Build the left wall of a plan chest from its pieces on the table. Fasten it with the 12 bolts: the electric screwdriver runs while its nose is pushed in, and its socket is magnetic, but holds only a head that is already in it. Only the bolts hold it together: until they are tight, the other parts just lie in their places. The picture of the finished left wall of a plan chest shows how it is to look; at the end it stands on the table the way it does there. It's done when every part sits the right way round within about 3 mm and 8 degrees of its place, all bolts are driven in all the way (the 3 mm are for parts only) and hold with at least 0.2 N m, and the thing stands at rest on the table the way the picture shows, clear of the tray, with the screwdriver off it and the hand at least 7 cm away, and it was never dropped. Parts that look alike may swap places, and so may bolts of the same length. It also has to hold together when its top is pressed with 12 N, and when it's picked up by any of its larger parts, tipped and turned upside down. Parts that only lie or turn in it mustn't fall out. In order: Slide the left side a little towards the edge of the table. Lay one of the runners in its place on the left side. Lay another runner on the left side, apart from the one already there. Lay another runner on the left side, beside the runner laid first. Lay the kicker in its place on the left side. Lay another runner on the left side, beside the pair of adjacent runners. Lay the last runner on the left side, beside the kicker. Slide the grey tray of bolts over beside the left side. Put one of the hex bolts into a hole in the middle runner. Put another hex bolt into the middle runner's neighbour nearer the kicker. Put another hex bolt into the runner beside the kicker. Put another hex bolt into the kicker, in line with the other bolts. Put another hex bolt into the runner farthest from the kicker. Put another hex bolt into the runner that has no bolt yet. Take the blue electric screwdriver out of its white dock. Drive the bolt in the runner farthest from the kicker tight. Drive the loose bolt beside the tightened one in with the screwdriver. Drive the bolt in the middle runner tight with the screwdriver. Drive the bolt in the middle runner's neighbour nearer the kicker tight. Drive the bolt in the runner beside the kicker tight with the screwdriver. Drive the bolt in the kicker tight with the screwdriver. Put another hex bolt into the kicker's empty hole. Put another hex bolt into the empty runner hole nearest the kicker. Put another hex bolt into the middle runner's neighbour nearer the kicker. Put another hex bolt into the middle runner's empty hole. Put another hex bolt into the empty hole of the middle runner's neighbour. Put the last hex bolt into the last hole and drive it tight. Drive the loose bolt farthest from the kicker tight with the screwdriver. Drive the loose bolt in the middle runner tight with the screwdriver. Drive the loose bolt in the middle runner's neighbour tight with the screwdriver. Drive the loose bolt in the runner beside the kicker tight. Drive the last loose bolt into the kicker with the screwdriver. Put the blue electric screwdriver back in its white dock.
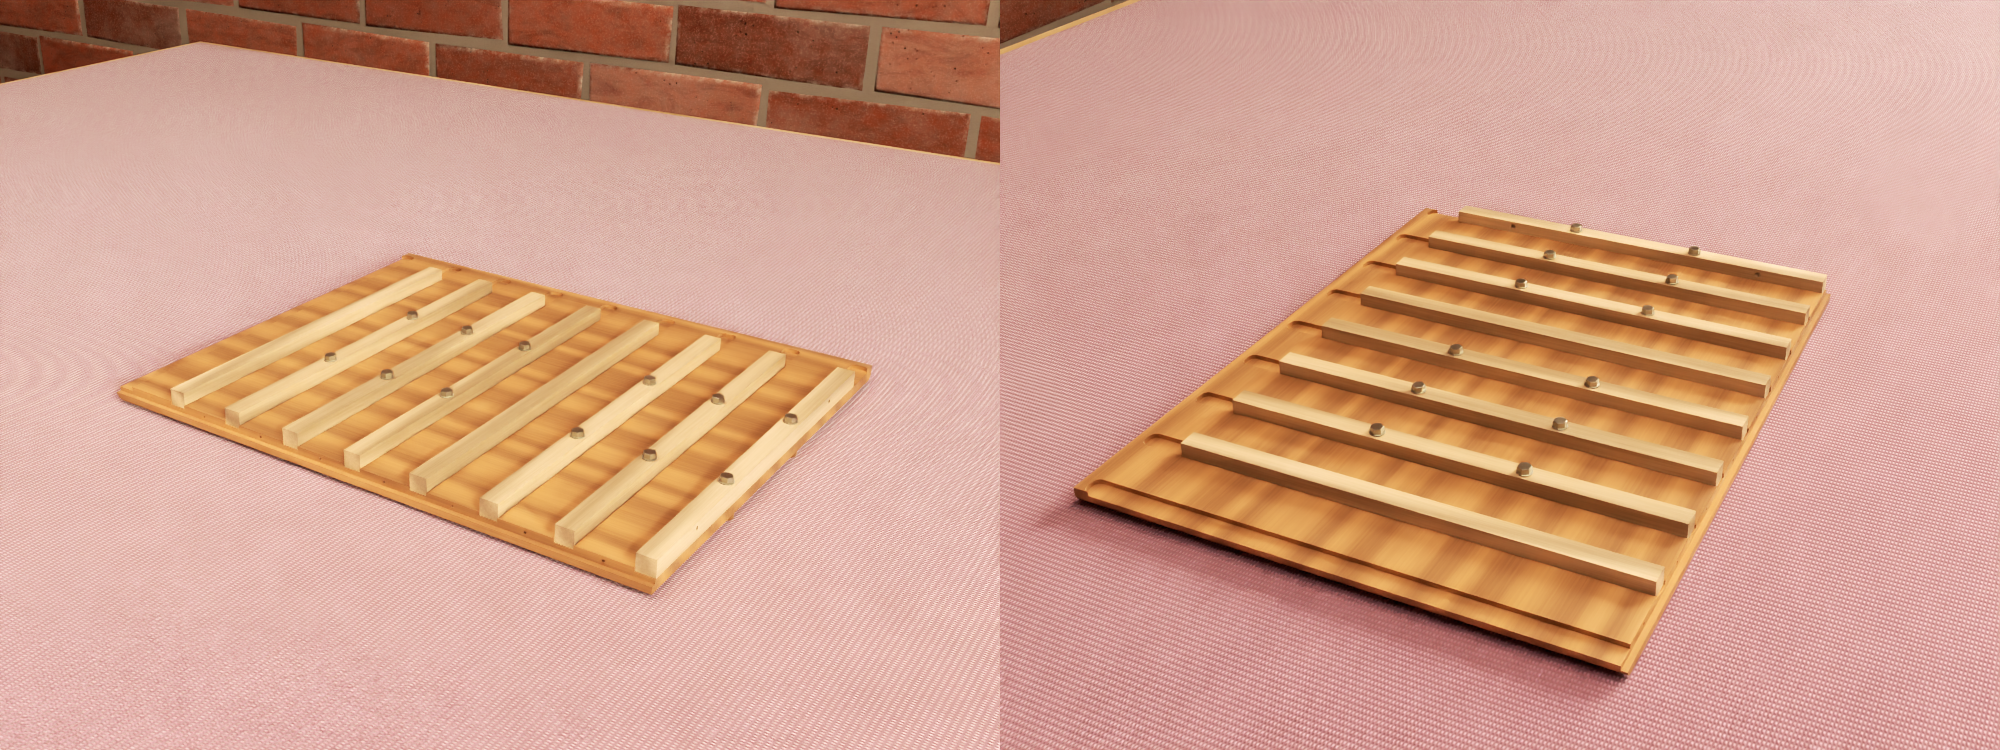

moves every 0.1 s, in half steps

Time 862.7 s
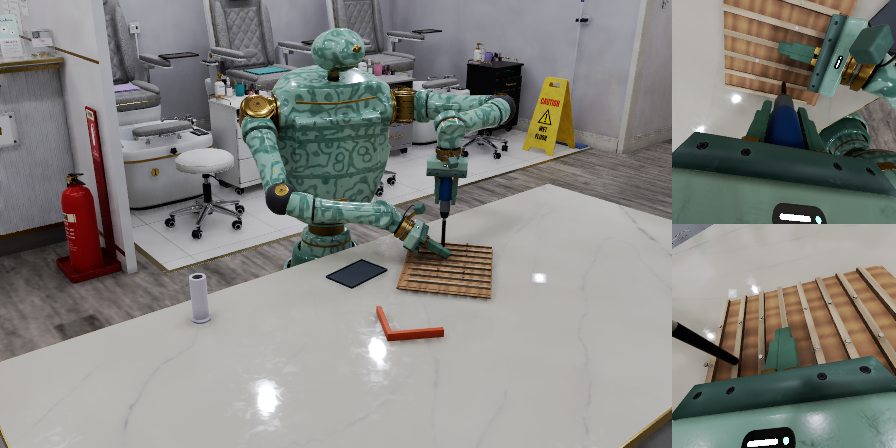C522 R580692676585548479477499403000e462656693 L578661695499600498403500523034e626605751

hold
hold
L502514501
hold
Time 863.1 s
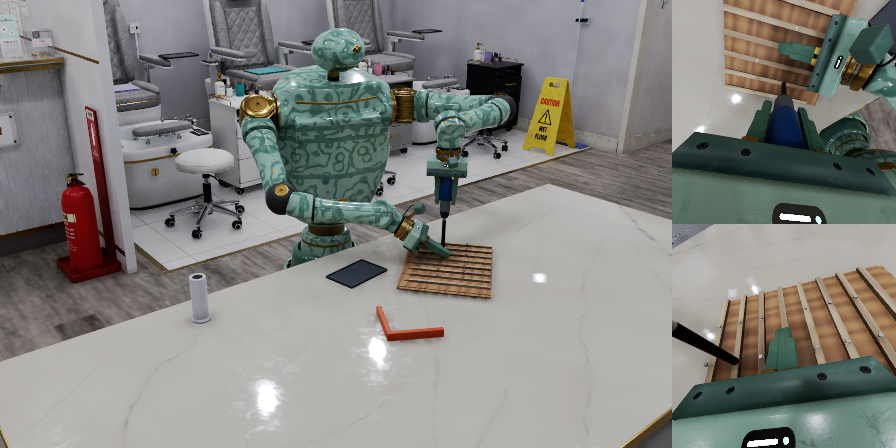C522 R580692676585548479477499403000e462656693 L578661695499600498403500523034e626605751

hold
hold
L500508500
L498496499
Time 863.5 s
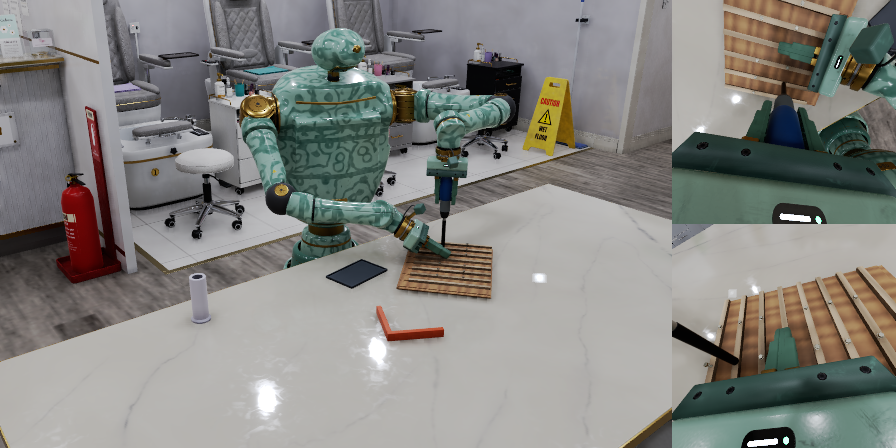C522 R580692676585548479477499403000e462656693 L578661695499600498403500523034e626605751

L499482504
L503474511501498503500
L505470525
L507484538
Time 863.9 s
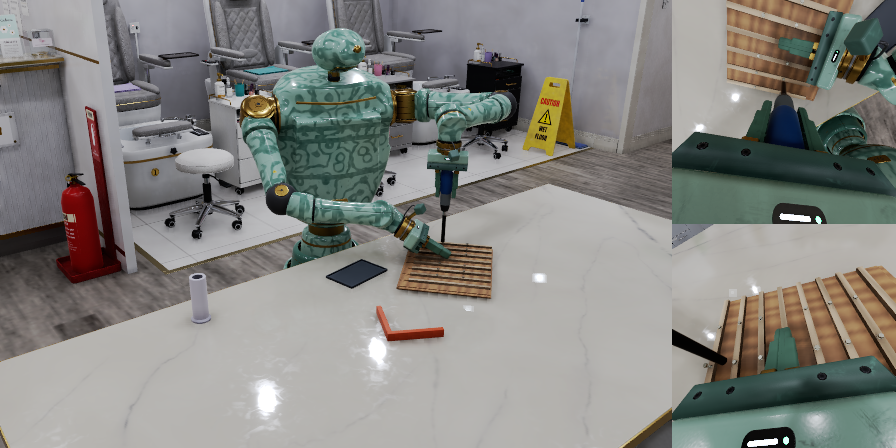C522 R580692676585548479477499403000e462656693 L579656698498600498403499522034e627602753

L509500538
L507508525
L505508510
L503504503
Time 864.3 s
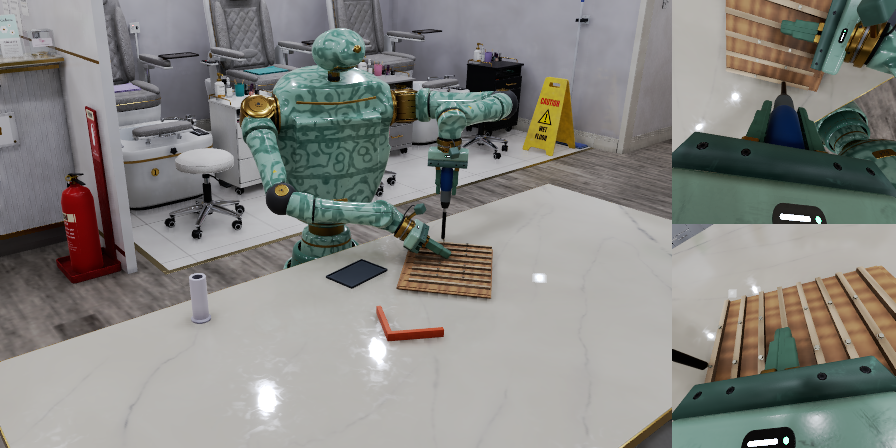C522 R580692676585548479477499403000e462656693 L580657704499600498403499522034e629603758

hold
hold
hold
hold
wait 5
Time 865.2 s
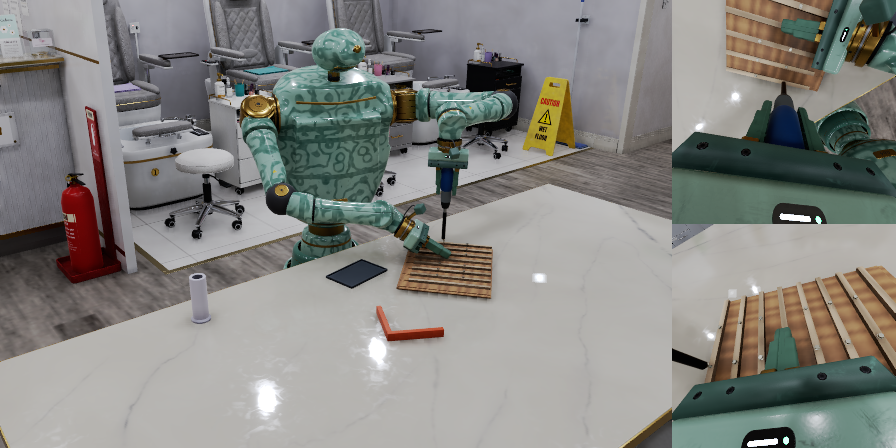C522 R580692676585548479477499403000e462656693 L580657704499600499403499522034e629603758

hold
L503502499
L504506499
L504508501
L502512501
